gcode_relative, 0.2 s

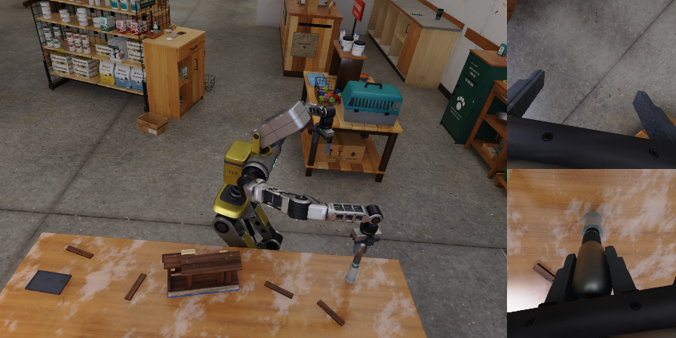R 577 -286 191, 0 0 -100, 87 50 0, 34. L 299 302 300, -1 0 -100, -64 77 1, 110. Base. Camera 375 -1455 1346, -20 79 -58, 95 30 8

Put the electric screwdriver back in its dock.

T1 G91 G1 X0.1 Y0.0 Z-8.3 A0.0 B0.0 C0.0 S24.3
